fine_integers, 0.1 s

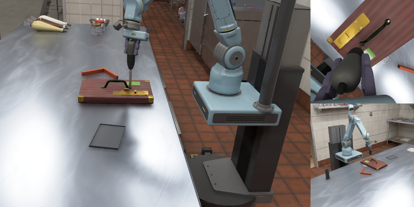R 523 43 197, 16 31 -94, 87 -49 -1, 33. Base. Camera 579 1364 586, -13 -89 -43, -99 11 7
52305,4258,19652,-25171,-14724,-4496,3348,0,0,0

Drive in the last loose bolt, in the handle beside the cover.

52262,4054,19454,-25194,-14756,-4456,0,0,-14,0
